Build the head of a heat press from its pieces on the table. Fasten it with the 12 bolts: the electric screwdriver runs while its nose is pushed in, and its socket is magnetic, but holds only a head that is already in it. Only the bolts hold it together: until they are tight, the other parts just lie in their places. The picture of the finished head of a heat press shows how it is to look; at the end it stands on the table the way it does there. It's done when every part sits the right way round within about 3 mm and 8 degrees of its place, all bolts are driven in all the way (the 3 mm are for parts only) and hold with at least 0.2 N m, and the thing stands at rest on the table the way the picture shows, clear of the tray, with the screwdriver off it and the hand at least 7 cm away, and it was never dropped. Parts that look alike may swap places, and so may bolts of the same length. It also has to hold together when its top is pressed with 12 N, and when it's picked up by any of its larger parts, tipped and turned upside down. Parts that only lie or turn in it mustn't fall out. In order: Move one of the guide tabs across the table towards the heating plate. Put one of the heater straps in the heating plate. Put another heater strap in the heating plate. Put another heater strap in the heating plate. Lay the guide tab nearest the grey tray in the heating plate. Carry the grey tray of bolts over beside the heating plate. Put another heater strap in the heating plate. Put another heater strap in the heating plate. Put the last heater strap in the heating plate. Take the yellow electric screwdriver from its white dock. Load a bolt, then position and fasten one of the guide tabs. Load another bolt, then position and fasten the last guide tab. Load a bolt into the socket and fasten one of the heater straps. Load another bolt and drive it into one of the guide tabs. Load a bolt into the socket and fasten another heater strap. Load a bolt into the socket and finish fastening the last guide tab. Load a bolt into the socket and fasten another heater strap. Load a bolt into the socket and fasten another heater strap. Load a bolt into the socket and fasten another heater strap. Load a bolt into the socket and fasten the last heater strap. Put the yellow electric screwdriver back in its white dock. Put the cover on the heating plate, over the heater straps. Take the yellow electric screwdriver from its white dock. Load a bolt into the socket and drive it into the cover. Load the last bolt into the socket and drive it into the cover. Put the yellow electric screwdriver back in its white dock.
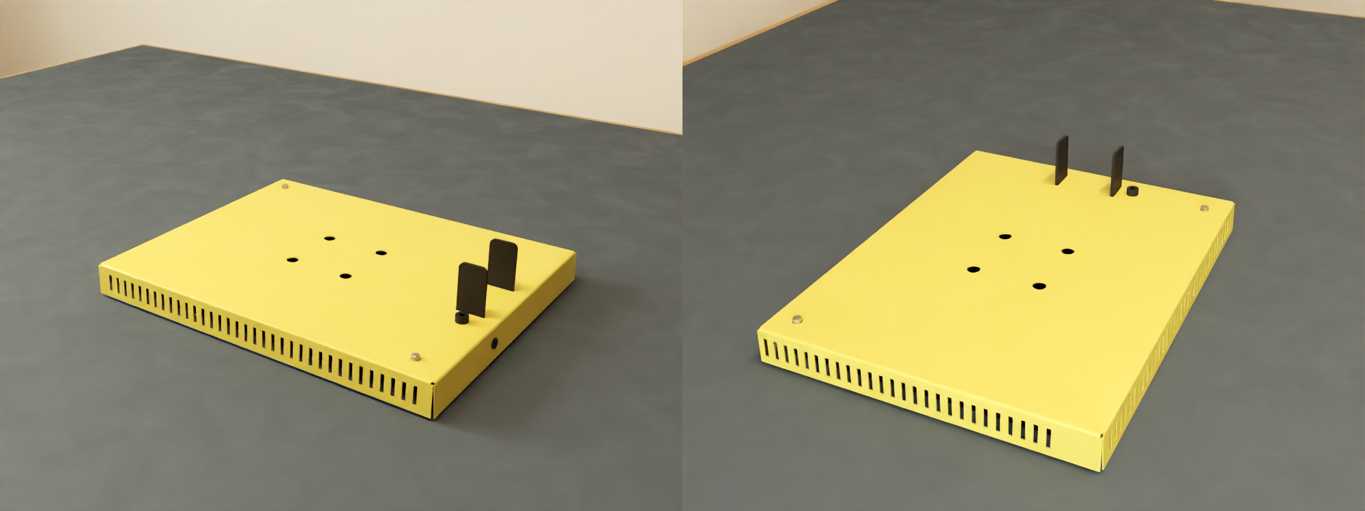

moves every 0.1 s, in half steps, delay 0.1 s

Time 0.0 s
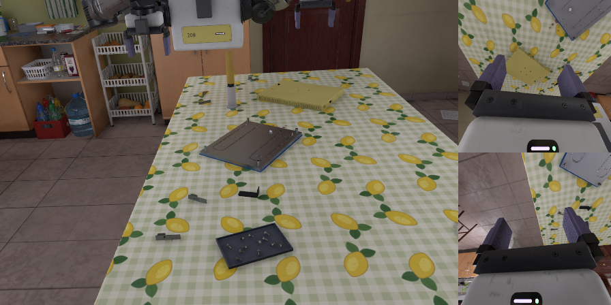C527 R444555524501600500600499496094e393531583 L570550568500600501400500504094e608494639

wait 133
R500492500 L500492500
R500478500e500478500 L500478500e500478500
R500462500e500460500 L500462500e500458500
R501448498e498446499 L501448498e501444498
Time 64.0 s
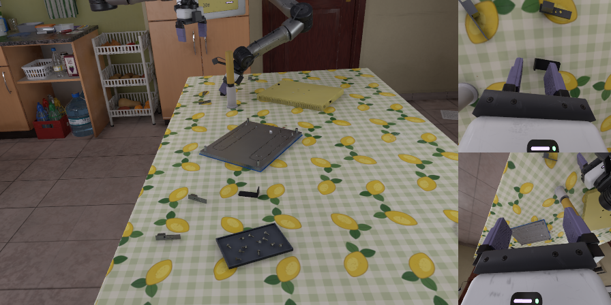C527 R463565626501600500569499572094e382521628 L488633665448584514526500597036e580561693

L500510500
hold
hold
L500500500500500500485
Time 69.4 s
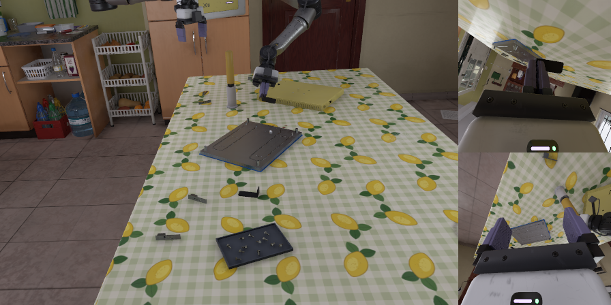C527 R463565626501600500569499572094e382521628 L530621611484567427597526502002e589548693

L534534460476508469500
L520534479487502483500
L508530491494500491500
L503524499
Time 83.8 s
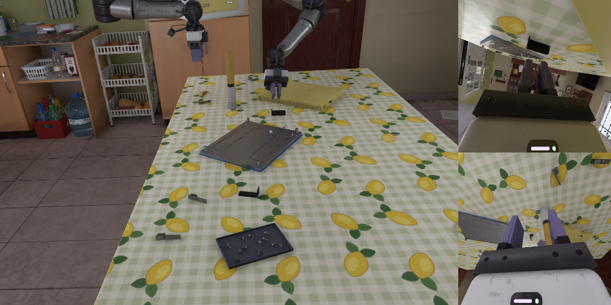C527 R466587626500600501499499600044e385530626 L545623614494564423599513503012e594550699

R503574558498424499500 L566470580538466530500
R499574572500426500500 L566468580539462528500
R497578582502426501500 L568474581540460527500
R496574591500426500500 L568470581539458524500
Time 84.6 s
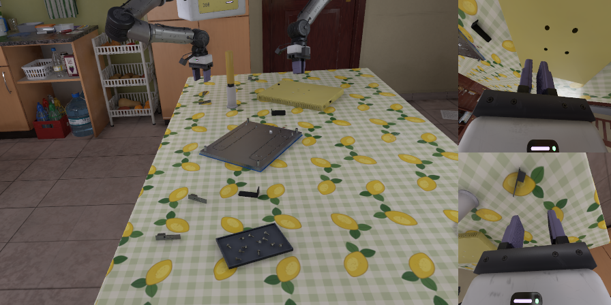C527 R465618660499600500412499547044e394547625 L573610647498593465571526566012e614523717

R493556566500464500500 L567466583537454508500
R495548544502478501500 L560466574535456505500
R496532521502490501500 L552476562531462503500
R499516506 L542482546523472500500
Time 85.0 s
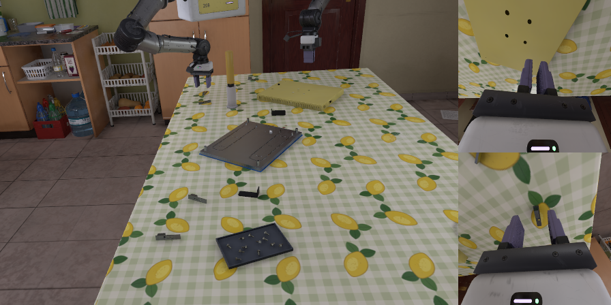C527 R464629672499600500403499525044e401558627 L586603664500599489545510589012e621518731

R498506499 L528488531514480499500
L516494519510488499500
L508498510
hold
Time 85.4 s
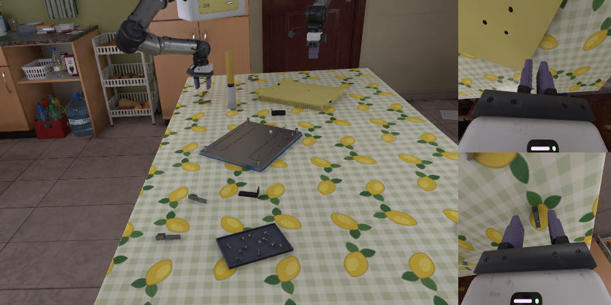C527 R464631673499600500403499524044e402559627 L591601670501600499533501594012e622516736

hold
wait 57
R498506499500500500477
R497516501
R497526501
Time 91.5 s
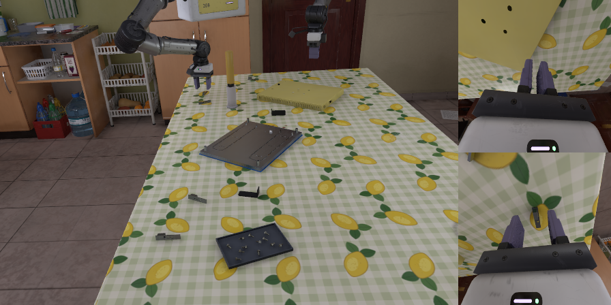C527 R464631672499600500403499525044e402559627 L592601670501600500533500594012e622516736

R498532499
R498528499
R498518499
R497508501
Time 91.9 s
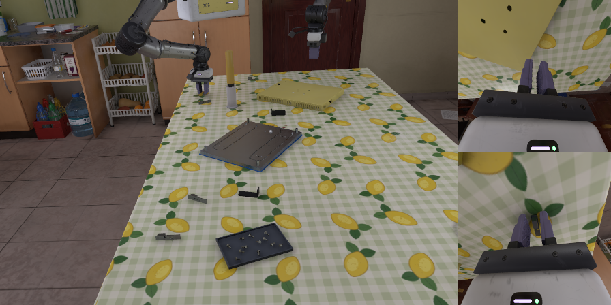C527 R463637672499600500403499525021e401562628 L592601670501600500533500594012e622516736

hold
R500502500
R500500500500500500479
hold
R500500500
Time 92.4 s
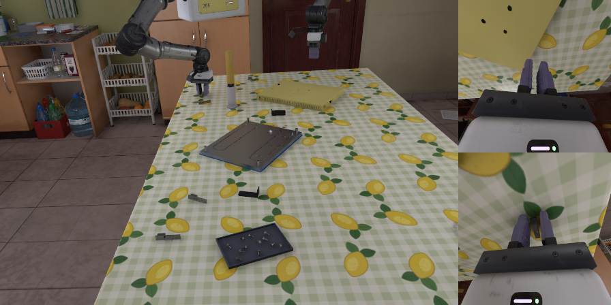C527 R463638672499600500403499525021e401562629 L592601670501600500533500594012e622516736

hold
hold
hold
hold
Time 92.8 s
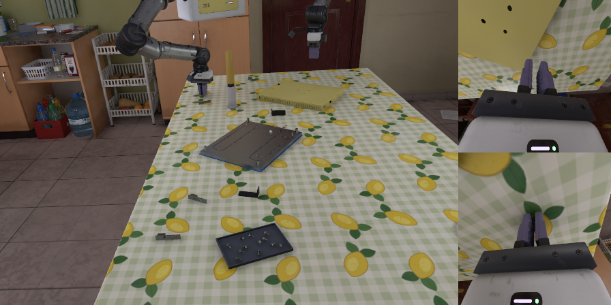C527 R463638672499600500403499525007e401562629 L592601670501600500533500594012e622516736

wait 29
R500498500
R500490500
R501480498
R502468497500502500500
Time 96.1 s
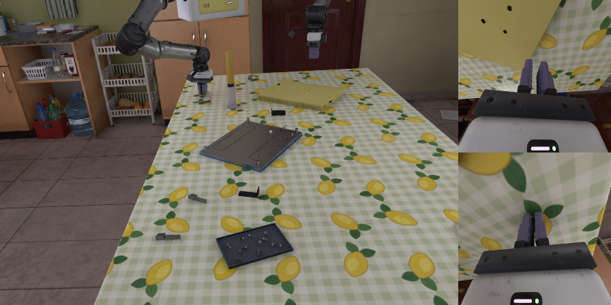C527 R463637672499600500403499525006e401562629 L592601670501600500533500594012e622516736

R503460490500506500500
R504464474500518500500e489472491
R508474456500532500500
R514482431500548500500
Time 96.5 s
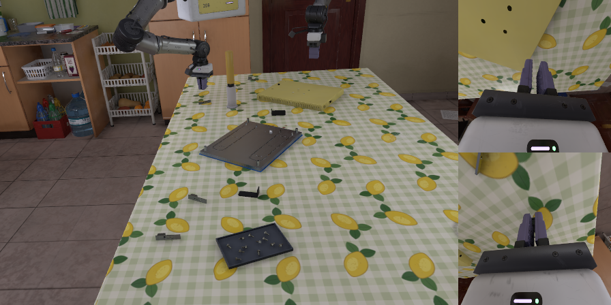C527 R464629669499600501406499533006e400558627 L592601670501600500533500594012e622516736

R518486415500562500500
R522486401498572499500
R525484393498578499500
R527484390500582500500e497480493
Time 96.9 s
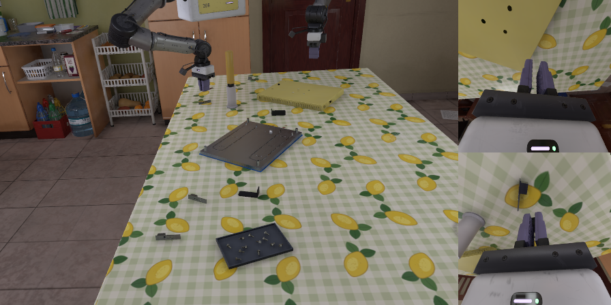C527 R468626651500600501430499572006e396553627 L592601670501600499533500594012e622516736

R525484389500582500500
R525486389498580499500
R522488390498580499500
R522488390500582500500 L500500500
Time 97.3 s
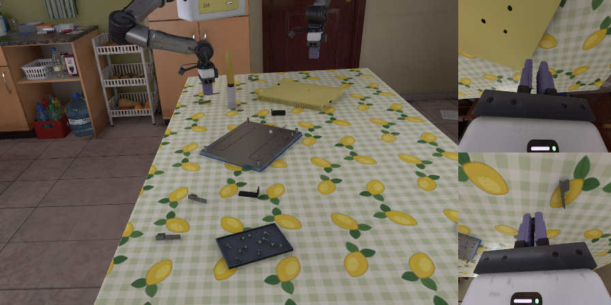C527 R472623631500600501475499597006e396550626 L592601670501600499533500594012e622516736

R522488390500582500500
R524490391498578499500e536496487
R523492400498574499500
R521492415500564500500
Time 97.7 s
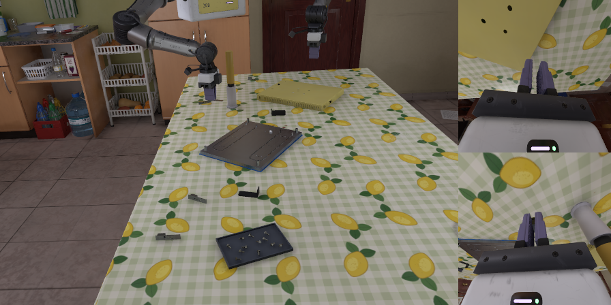C527 R478621605501600501540499592006e401550624 L592601670501600500533500594012e622516736

R517494433499550502500
R512494453497534501500
R507496474498520499500
R502498489
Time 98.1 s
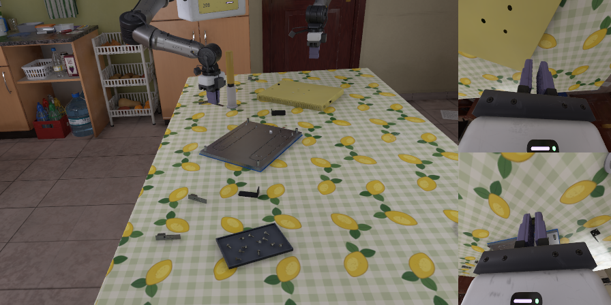C527 R481620593501600500568499574006e408550622 L592601670501600500533500594012e622516736

hold
hold
hold
hold
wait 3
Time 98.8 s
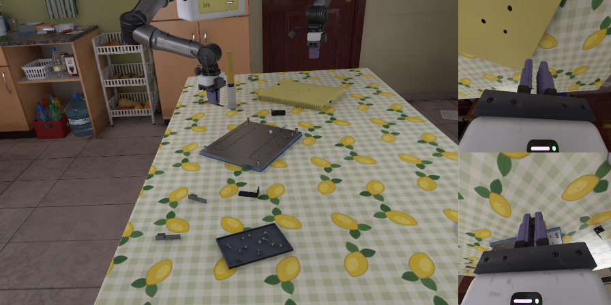C527 R481619592501600500569499572006e409550622 L592601670501600500533500594012e622516736

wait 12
B505498505
B516492516
B530483531
B541476543
B544473547
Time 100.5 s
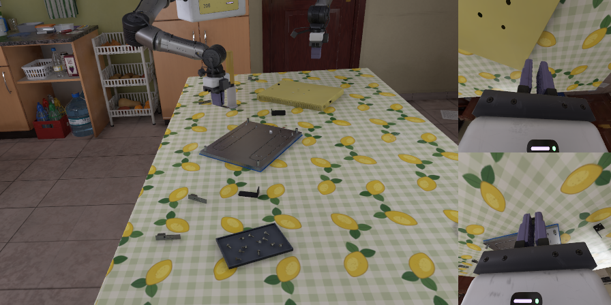C527 R486620589501600501567499575006e414550612 L594601670501600500530500595012e622516736

B540474543
B529480532
B515489518
hold
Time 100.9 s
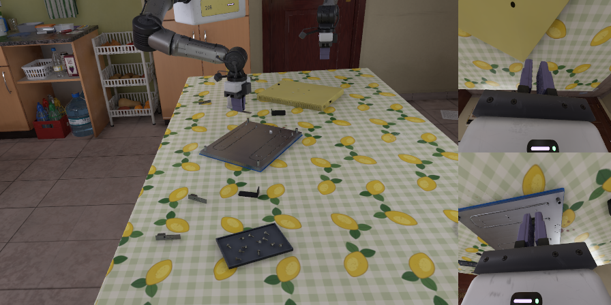C527 R507619568501600500556499583006e430550586 L603600663501600499517500599012e621516734

hold
hold
hold
hold
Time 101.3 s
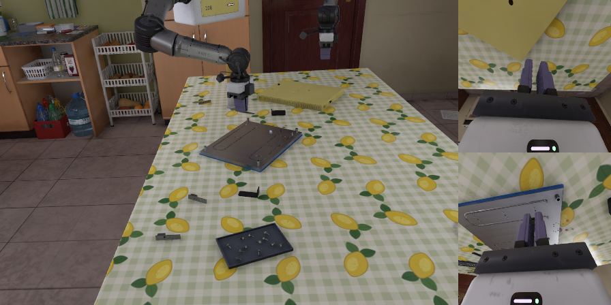C527 R508620569501600501555499583006e431550585 L603601665501600500516500599012e621516734

hold
hold
hold
hold
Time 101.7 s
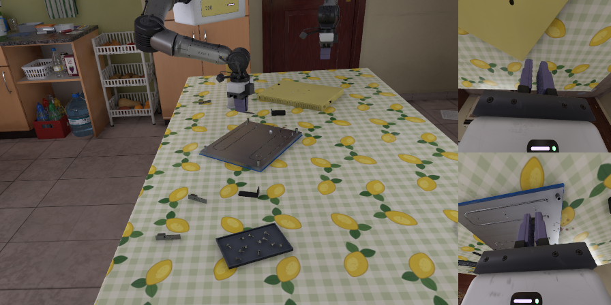C527 R508620568501600501555499583006e431550585 L603601664501600500516500599012e621516734

hold
hold
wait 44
R500502500
R500510500
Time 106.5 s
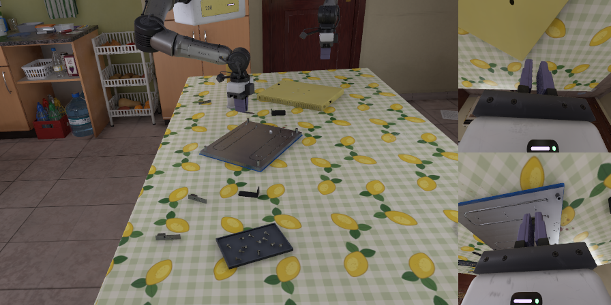C527 R508619568501600501555499583006e431550585 L603601664501600500516500599012e621516734

R500524500
R499542502
R498554503
R499550502
